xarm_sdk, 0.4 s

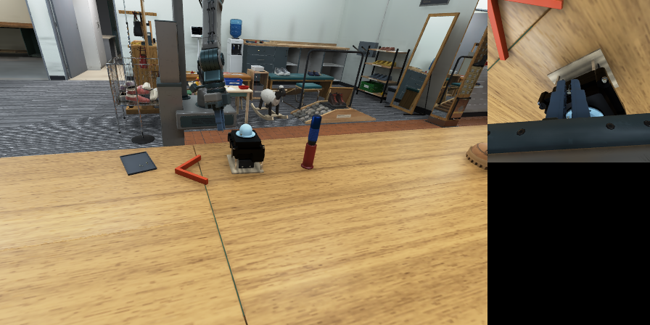R 6 -494 140, 11 -22 -97, 55 83 -12, 6. Base. Camera -184 -1333 458, 28 84 -47, 95 -29 6
arm.set_servo_cartesian([6.1, -494.0, 139.5, -172.8, 12.3, 148.0])
arm.set_gripper_position(48)
base.move(0.0, 0.0, 0.0)

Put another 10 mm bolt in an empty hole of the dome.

arm.set_servo_cartesian([55.3, -492.9, 149.7, -180.0, 24.2, 136.3])
arm.set_gripper_position(29)
base.move(0.1, 0.0, 0.0)
